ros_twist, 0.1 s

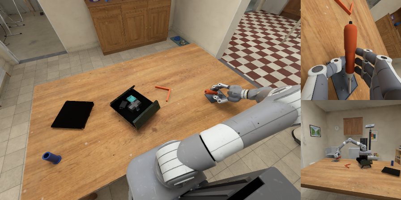R 359 -572 81, 77 26 -58, 63 -45 64, 23, tips 0 -26 175, 30 19 178, 0 20 178, -30 21 178. Base. Camera 8 124 775, 56 -26 -79, -42 -91 0

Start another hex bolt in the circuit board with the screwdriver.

twist: {linear: {x: 0.025, y: 0.032, z: 0.032}, angular: {x: 0.00, y: 0.00, z: 0.00}}
gripper: {position: 0.008}
thumb: {thumb_x: 0.000, thumb_y: 0.000, thumb_z: 0.000}
index: {index_x: 0.000, index_y: 0.000, index_z: 0.000}
middle: {middle_x: 0.000, middle_y: 0.000, middle_z: 0.000}
ring: {ring_x: 0.000, ring_y: 0.000, ring_z: 0.000}
cmd_vel: {linear: {x: 0.000, y: 0.000}, angular: {z: 0.00}}
